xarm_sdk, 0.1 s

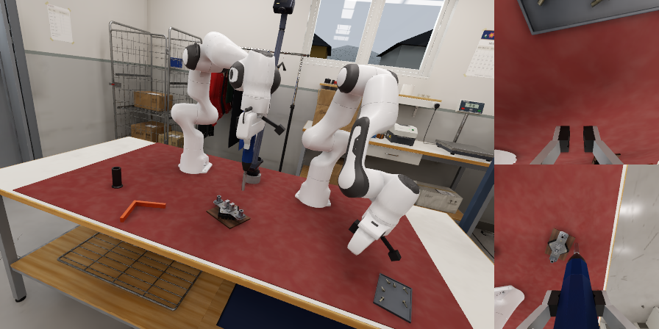R 508 96 362, 0 0 -100, 100 0 0, 34. L 490 518 78, -7 -23 -97, 90 -44 4, 15. Camera 1262 304 576, -90 -25 -35, -31 94 13
right.set_servo_cartesian([508.0, 96.5, 362.3, -179.8, 0.2, 89.8])
right.set_gripper_position(366)
left.set_servo_cartesian([490.5, 517.8, 77.5, 177.7, 14.0, 63.4])
left.set_gripper_position(162)

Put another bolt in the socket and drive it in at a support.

right.set_servo_cartesian([508.0, 96.4, 363.6, -179.8, 0.2, 89.8])
right.set_gripper_position(257)
left.set_servo_cartesian([494.9, 556.0, 71.8, 175.5, 7.9, 44.4])
